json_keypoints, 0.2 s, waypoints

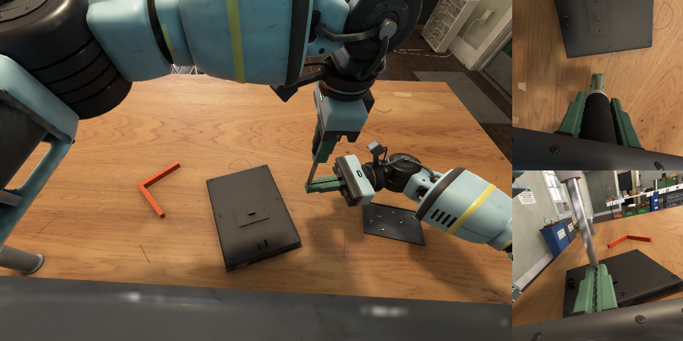R 453 -109 129, -18 98 -8, 98 18 0, 2. L 451 -99 263, 0 0 -100, 100 1 0, 31. Base. Head 3 54. Camera 181 4 556, 59 3 -81, 5 -100 0
{"right": {"points": [474.2, -226.4, 138.8, 441.9, -110.7, 129.1, 463.7, -106.7, 129.0]}, "left": {"points": [450.3, -98.8, 383.5, 476.0, -98.6, 263.5, 425.2, -98.9, 263.4]}, "base": [0.0, 0.0, 0.000], "head": [0.051, 0.941]}

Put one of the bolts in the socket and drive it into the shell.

{"right": {"points": [474.4, -226.4, 139.6, 441.0, -110.8, 130.5, 465.0, -106.5, 130.5]}, "left": {"points": [450.7, -98.8, 380.5, 461.0, -98.7, 260.5, 440.3, -98.8, 260.5]}, "base": [0.1, -0.1, 0.000]}
